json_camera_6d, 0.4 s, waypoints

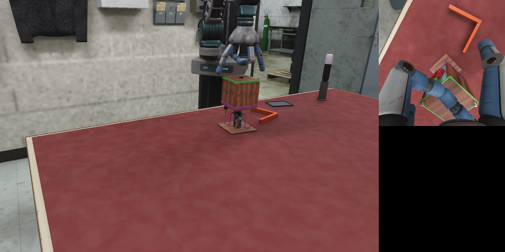R 201 -221 1127, -2 93 36, 38 34 -86, 0, tips 0 -7 126, 97 0 156, 0 6 126, -98 0 156. Base. Camera 1169, 2 -93 -36
{"arm": {"position": [0.201, -0.221, 1.127], "rotation": [0.925, -0.120, 0.362, 0.381, 0.344, -0.858], "gripper": 0.000, "thumb": [0.000, -0.007, 0.126], "index": [0.097, 0.000, 0.156], "middle": [0.000, 0.006, 0.126], "ring": [-0.098, 0.000, 0.156]}, "base": [0.000, 0.000, 0.000]}

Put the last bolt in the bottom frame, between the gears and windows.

{"arm": {"position": [0.196, -0.184, 1.072], "rotation": [0.924, -0.114, 0.364, 0.381, 0.336, -0.861], "gripper": 0.000, "thumb": [0.000, -0.005, 0.125], "index": [0.097, 0.000, 0.156], "middle": [0.000, 0.004, 0.124], "ring": [-0.098, 0.000, 0.155]}, "base": [0.000, 0.000, 0.000]}
